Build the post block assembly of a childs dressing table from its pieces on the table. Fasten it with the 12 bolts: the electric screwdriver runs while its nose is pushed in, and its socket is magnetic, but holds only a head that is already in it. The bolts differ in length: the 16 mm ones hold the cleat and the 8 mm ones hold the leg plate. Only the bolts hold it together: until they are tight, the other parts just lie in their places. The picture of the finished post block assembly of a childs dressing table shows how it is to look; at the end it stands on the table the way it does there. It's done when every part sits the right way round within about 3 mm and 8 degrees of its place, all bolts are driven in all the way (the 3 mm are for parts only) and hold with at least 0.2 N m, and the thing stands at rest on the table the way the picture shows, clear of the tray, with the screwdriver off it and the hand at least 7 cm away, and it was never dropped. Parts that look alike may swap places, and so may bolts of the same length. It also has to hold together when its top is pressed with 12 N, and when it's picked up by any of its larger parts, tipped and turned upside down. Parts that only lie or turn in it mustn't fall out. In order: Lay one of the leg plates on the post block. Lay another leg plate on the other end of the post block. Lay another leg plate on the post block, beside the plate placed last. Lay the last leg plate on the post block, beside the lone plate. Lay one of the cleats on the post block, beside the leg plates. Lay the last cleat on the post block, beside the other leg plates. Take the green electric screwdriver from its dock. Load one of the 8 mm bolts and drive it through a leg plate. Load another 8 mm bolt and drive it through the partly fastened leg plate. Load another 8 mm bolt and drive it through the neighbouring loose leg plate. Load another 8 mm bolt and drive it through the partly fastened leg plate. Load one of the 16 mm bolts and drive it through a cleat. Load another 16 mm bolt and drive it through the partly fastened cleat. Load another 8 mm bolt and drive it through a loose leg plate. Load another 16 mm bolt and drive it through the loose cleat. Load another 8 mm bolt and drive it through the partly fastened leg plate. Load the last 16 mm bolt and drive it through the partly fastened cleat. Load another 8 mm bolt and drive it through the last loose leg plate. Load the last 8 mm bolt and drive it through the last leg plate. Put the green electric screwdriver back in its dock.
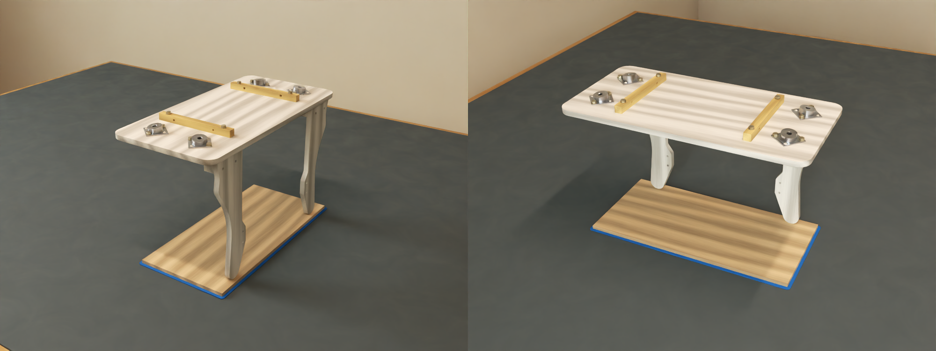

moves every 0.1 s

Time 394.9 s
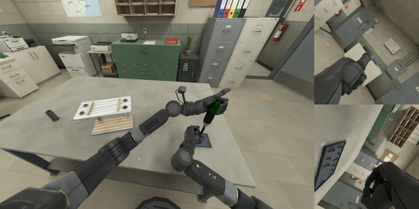C541 R563622328593522528471503596000t518541606i519553608m507544569r490542561l478540555e586623252 L571568320576497435436510424000t566405579i522456580m505459579r489462577l471454578e456605299 E507538

L497498497500509500500
L498498498500503500500e501496502
L500498499500497500500
L499496499
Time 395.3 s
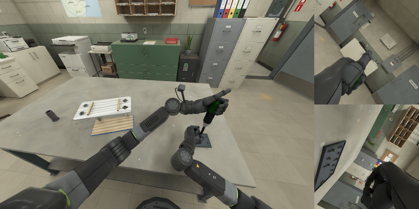C541 R562622328593522528471503596000t518541606i519553608m507544569r490542561l478540555e586623252 L570568320572497431431510428000t566405579i522456580m505459579r489462577l471454578e457605300 E507538

L499495499
L499495499500499500500
hold
hold
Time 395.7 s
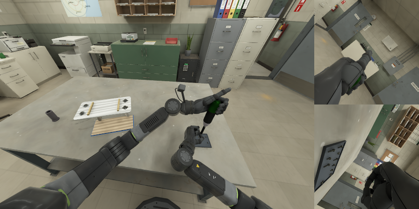C541 R563622328593522528471503596000t518541606i519553608m507544569r490542561l478540555e586623252 L570567320574497432433510426000t566405579i522456580m505459579r489462577l471454578e457604300 E507538

hold
hold
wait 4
L499497499
L499495499
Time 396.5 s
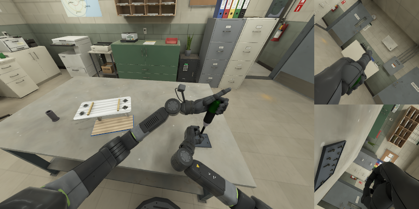C541 R563622328593522528471503596000t518541606i519553608m507544569r490542561l478540555e586623252 L570567320574497432433510426000t566405579i522456580m505459579r489462577l471454578e457604300 E507538

L499492498500499500500
Rt500501500 L499491498
R499499499i500499499 L499491499501498500500
L499498499500500500500
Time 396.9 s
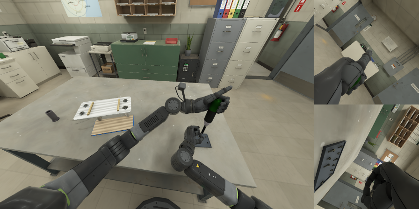C541 R563622328593522528471503596000t518541606i519553608m507544569r490542561l478540555e586623252 L570564320575497433434510426000t566405579i522456580m505459579r489462577l471454578e456603301 E507538

hold
hold
L499498499
L499498499501500501500
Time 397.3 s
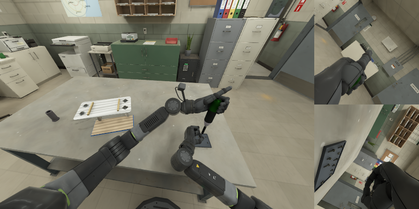C541 R562622328593522528471503596000t518541606i519553607m507544569r490542561l478540555e586623252 L570565319574496433433510426000t566405579i522456580m505459579r489462577l471454578e457604300 E507538

hold
hold
L499497499502500501500
L498496499502499501500
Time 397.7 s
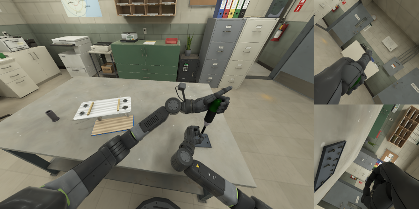C541 R562622328593522528471503596000t518541606i519553607m507544569r490542561l478540555e586623252 L570565320574497433433510426000t566405579i522456580m505459579r489462577l471454578e457604301 E507538

L498495499502499501500
L498495499
L499496499502500500500
hold
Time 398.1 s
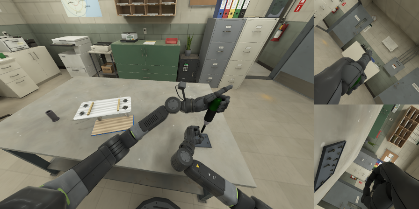C541 R563622328593522528471503596000t518541606i519553607m507544569r490542561l478540555e586624252 L570564320575498434434511426000t566405579i522456580m505459579r489462577l471454578e456603301 E507538

hold
hold
hold
hold
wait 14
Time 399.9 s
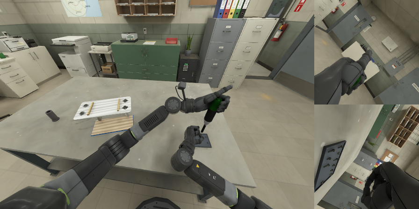C541 R562622328593522528471503596000t518541606i519553607m507544569r490542561l478540555e586623252 L570564320575498433434511426000t566405579i522456580m505459579r489462577l471454578e456603301 E507538

hold
hold
hold
hold
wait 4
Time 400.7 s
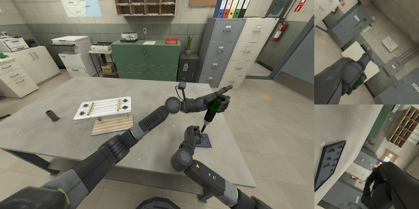C541 R562622328593522528471503596000t518541606i519553607m507544569r490542561l478540555e586623252 L570564320575498433434511426000t566405579i522456580m505459579r489462577l471454578e456603301 E507538

hold
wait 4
Ri500500499m500500501r500499501l501500501
Rt500497500i500503500m500500502r500500502l500500502
Rt499493501i499506501m499501503r500498503
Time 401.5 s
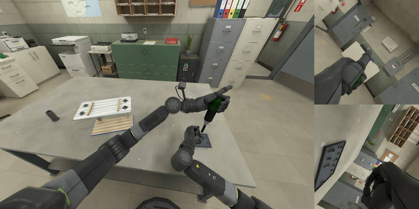C541 R562622328593522528471503596000t518541606i519554607m507544570r490541562l479540556e586623252 L570564320575498433434511426000t566405579i522456580m505459579r489462577l471454578e456603301 E507538

Rt500493501i499507501m499501503r500499503l500500502
Ri499504500m500500502r500500503l500499503
Rt500498500m500500502
hold
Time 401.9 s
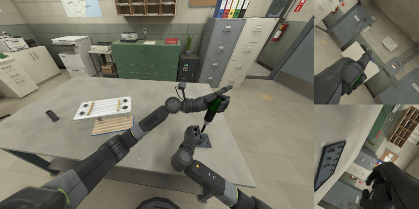C541 R563622328593522528471503596002t518534606i518560608m506544573r490541566l478539560e586623252 L570564320575498433434511426000t566405579i522456580m505459579r489462577l471454578e456603301 E507538

Rm500500501
Rm500499501 L499497499
Rt500499500i500501500 L499495499
R497498499t500494500i499506500 L499490500
R493497497t499489501i498511500 L499483501
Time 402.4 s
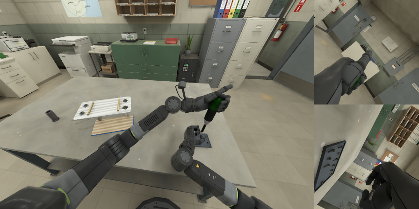C541 R562622328593522528471503596005t518532606i518562608m506543574r490541566l478539560e586624252 L570563320575498433434511426000t566405579i522456580m505459579r489462577l471454578e456602302 E507538

R490497496499499503500t499485501i498515500 L499472505
R490497496497499507500t498485505i498517506 L500461510
R496499498494498515500t497485512i498517515 L497455515501499501500
R505503501491496523500t499486515i499512514 L492454517501498501500
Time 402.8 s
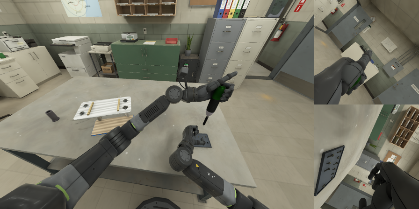C541 R559622327590533528469504595035t515513613i515584616m506543574r490541566l478539560e584624252 L570550324575498434434511426000t566405579i522456580m505459579r489462577l471454578e458594307 E507538

R514506504489495529500 L479464517501496501500
R520507505487495533500 L464476517500494500500e470488509
R522507506486495534500 L451488518500492500500
R522508506485495534500 L443494518501490500500
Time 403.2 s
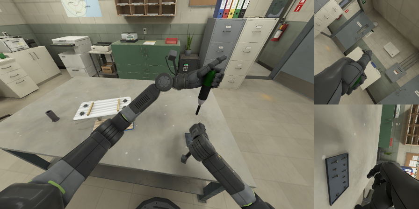C540 R566627330566571524461505592046t515504624i515589624m506543574r490541566l478539560e590623248 L558540331580498440440511421000t566405579i522456580m505459579r489462577l471454578e448589311 E507538

R521509506482496532500 L441499517501490500500
R522510506478497530500 L441500517501490500500
R520511507476497527500 L442500516501491500500e452504489
R519513507475498525500 L441499516501491500500
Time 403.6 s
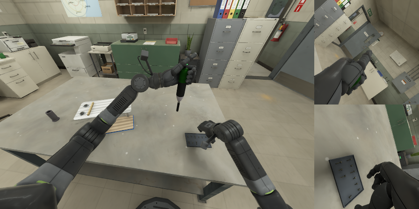C540 R573632332531595503454513588047t515504623i515589624m506543574r490541566l478539560e596619250 L536540339587498451452511413000t566405579i522456580m505459579r489462577l471454578e429591308 E507538

R515515505479499520500 L442499516501491500500
R511517503485499514500 L442499516500491501500
R505517501491499508500 L442499516500491501500
R501513499 L442499516501490500500
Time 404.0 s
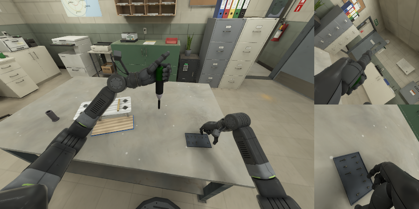C541 R578639332511598481449522583047t515504623i515589624m506543574r490541566l478539560e597616255 L514541346593498463464511408000t566405579i522456580m505459579r489462577l471454578e412592301 E507538

R500508499 L441500517501490500500
L441499517501490500500e467498479
L442498517501491501500
L443499517501491501500
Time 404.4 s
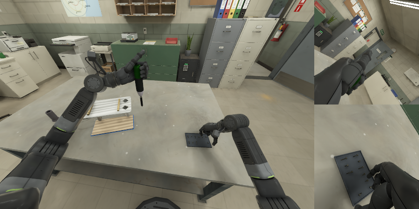C541 R578641332510597480448522583047t515504623i515589624m506543574r490541566l478539560e597617255 L491541354597497477477512403000t566405579i522456580m505459579r489462577l471454578e399592292 E507538

L444500516500491501500
L444500516500490500500
L451502513500492500500
L462505511501494501500
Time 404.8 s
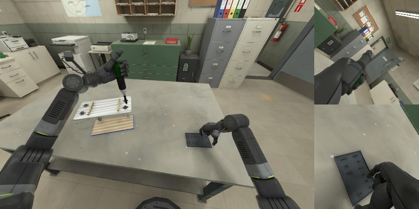C541 R578641333510598480449522583047t515504623i515589624m506543574r490541566l478539560e597617255 L470542361599497489489512401000t566405579i522456580m505459579r489462577l471454578e392592285 E507538

L476509507501496501500
L489512503
L498512500
L501508498
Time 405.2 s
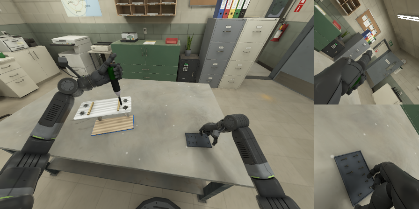C541 R578641333510597480449522583047t515504623i515589624m506543574r490541566l478539560e597617255 L463546363600497493493512401000t566405579i522456580m505459579r489462577l471454578e391594281 E507538

L501504498500500501500
hold
hold
hold
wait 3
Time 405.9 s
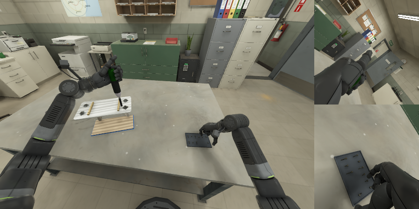C541 R578641333510597480449522583047t515504623i515589624m506543574r490541566l478539560e597617255 L463548363600497492493512401000t566405579i522456580m505459579r489462577l471454578e391595281 E507538

L501498499500500501500
hold
hold
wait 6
L502498497
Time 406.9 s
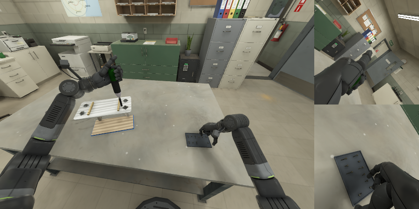C541 R578641333510597480449522583047t515504623i515589624m506543574r490541566l478539560e597617255 L463548363600497492493512401000t566405579i522456580m505459579r489462577l471454578e391595281 E507538

L504499496
L504500496
L502501498
L501501498
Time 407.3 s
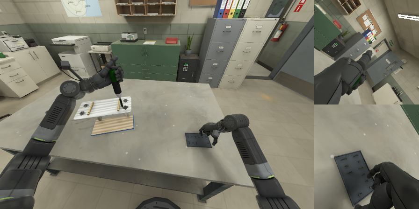C541 R578641333510597480449522583047t515504623i515589624m506543574r490541566l478539560e597617255 L464549363600497493493512401000t566405579i522456580m505459579r489462577l471454578e391596281 E507538

L501501499
L501500499500500501500
L500499499
L500499499
L500499499
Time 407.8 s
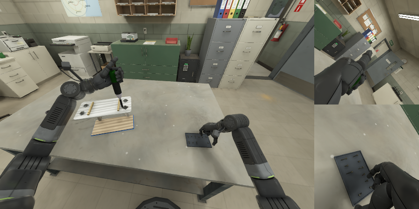C541 R578641333510597480449522583047t515504623i515589624m506543574r490541566l478539560e597617255 L464550363600497493493512401000t566405579i522456580m505459579r489462577l471454578e391596280 E507538

L500499500
hold
L500499499
hold
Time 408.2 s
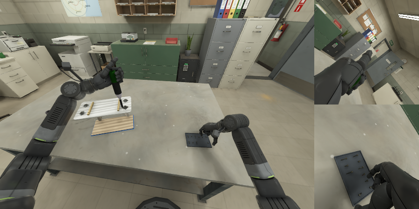C541 R578641333510597480449522583047t515504623i515589624m506543574r490541566l478539560e597617255 L464550363600497493493512401000t566405579i522456580m505459579r489462577l471454578e392596280 E507538

L501499498
L501499498i500500495
hold
L501500498
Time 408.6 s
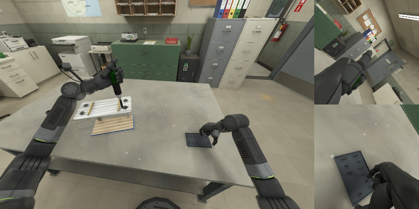C541 R578641333510597480449522583047t515504623i515589624m506543574r490541566l478539560e597617255 L464551363600497493493512401000t566405579i522456580m505459579r489462577l471454578e392596280 E507538

L501501498
L501502498
L500502499
L501498499
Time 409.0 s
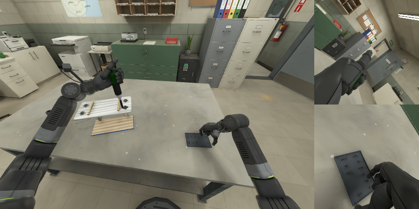C541 R578641333510598480449522583047t515504623i515589624m506543574r490541566l478539560e597617255 L464551363600498493493512401000t566405579i522456580m505459579r489462577l471454578e392597280 E507538

hold
hold
hold
hold
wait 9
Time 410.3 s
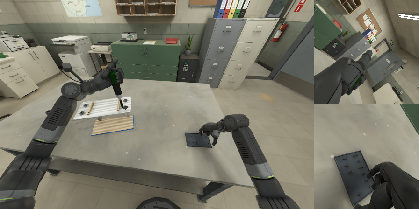C541 R578641333510597480449522583047t515504623i515589624m506543574r490541566l478539560e597617255 L464551363600498493493512401000t566405579i522456580m505459579r489462577l471454578e392597280 E507538

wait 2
L501500499
L502503499
L503504499
L503505499
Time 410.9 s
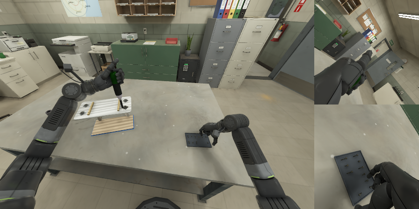C540 R578641333510598480449522583047t515504623i515589624m506543574r490541566l478539560e597617255 L464552363600498493493512401000t566405579i522456580m505459579r489462577l471454578e392597280 E507538

L502504499
L502504499
L502503499
L502504500
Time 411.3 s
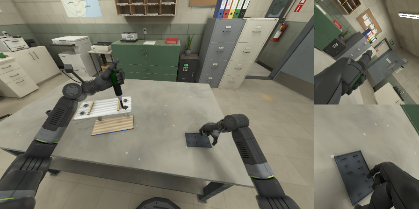C540 R578641333510598480449522583047t515504623i515589624m506543574r490541566l478539560e597617255 L465552363600499493493512401000t566405579i522456580m505459579r489462577l471454578e392597280 E507538

L502504500
L502505500
hold
hold
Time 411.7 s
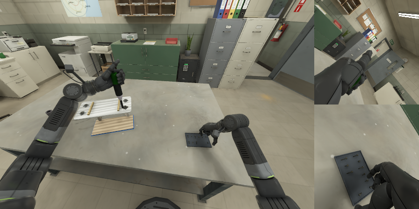C540 R578641333510598480449522583047t515504623i515589624m506543574r490541566l478539560e597617255 L465553363600499493493513401000t566405579i522456580m505459579r489462577l471454578e392597280 E507538

hold
hold
hold
Le514515500
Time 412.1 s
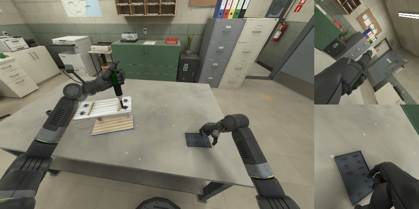C540 R578641333510598480449522583047t515504623i515589624m506543574r490541566l478539560e597617255 L465553363600499493493513401000t566405579i522456580m505459579r489462577l471454578e392597280 E507538

R500501500 L501504499
R500504500 L501505500
R500507499
R500509499 L501505500
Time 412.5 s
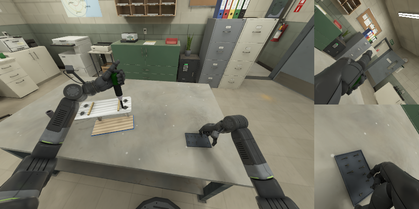C540 R578643333510598480449522583047t515504623i515589624m506543574r490541566l478539560e597617255 L465553363600499493493513401000t566405579i522456580m505459579r489462577l471454578e395600281 E507538

R501509499
R502507500
R504503501
R505501501
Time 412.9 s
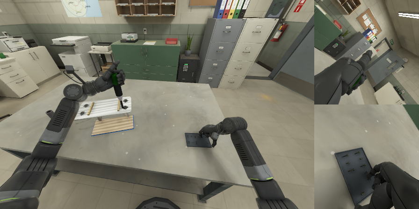C540 R579646333510598480449522583047t515504623i515589624m506543574r490541566l478539560e596618254 L465553363600500493493513401000t566405579i522456580m505459579r489462577l471454578e395600281 E507538

R506499501 L501505500
R506499501
R504498501
R501497500
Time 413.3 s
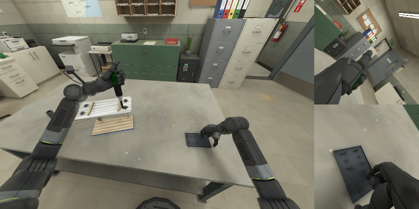C540 R581645333510598480449522583047t515504623i515589624m506543574r490541566l478539560e597617254 L465553363600500493493513401000t566405579i522456580m505459579r489462577l471454578e395601281 E507538

R499494500 L501505500
R499489500
R499488502501499500500
R499490504504498501500
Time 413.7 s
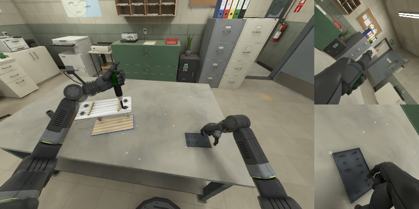C540 R580642334510598482448521583047t515504623i515589624m506543574r490541566l478539560e598616255 L465554363600500493493513401000t566405579i522456580m505459579r489462577l471454578e395601281 E507538

R498497509508496502500t500503496i500494492
R497506513512494503500t500509489i501489484 L501505500
R496512514513493504500t500511484i501490486
R497512512512494503500t501511487i502491492 Lm500500494
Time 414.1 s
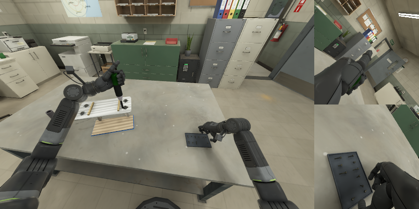C540 R579645339507600497441507580030t516515610i516577608m506543574r490541566l478539560e597618253 L465554363600500493493513401000t566405579i522456580m505458579r489462578l471453578e395601281 E507538

R498508508508496502500t501510493i501490498
R499503505t501510498i501489500
Rt501510500i500495500
Ri501495500
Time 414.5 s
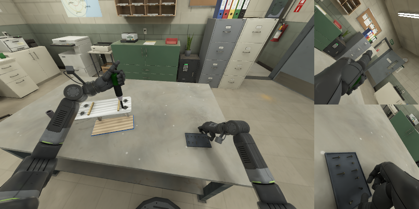C540 R579647341506600502439502579012t517527607i517566608m506543574r490541566l478539560e596619251 L465554363600500493493513401000t566405579i522456580m505459579r489462577l471454578e395601281 E507538

Rt501504500i501495500
Rt500505500
Rt500499499i500498499
Rt500504497i501491496m500500498r500500498l501500498
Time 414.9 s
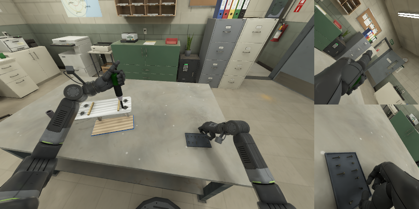C540 R579647341506600502439502579006t518531606i518561607m506543574r490541566l478539560e596619251 L465554363600500493493513401000t566405579i522456580m505459579r489462577l471454578e395601281 E507538

Rt501511493i502485492m500500497r500500497
Rt502517491i504482490m500500497l501500497
Rt502512495i502491496m500500497r500500497
Rt499495504i498509505m500500502r500500502l500500502
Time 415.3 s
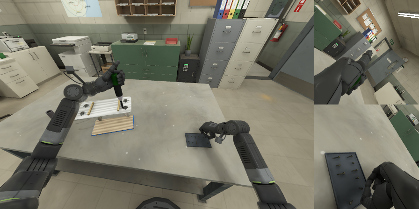C540 R579647341506600502439502579000t518540603i520551604m506543570r490541563l479539556e596619251 L465554363600500493493513401000t566405579i522456580m505459579r489462577l471454578e395601281 E507538

Rm500500502r500500502
Rt499494503m500500502l500500502
Rm500500502r500500501l500500501
Rt500499501
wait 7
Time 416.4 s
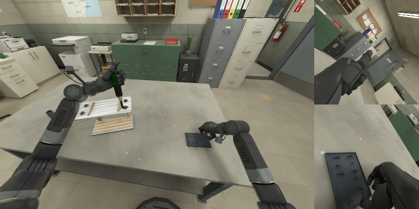C540 R579647341506600502439502579002t517534606i518560607m506543574r490540566l479539559e596619251 L465554363600500493493513401000t566405579i522456580m505459579r489462577l471454578e395601281 E507538

hold
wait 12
R499502500500498500500 L500502500
R497506500500495501500 L499499500
R497510500500493501500 L498497501
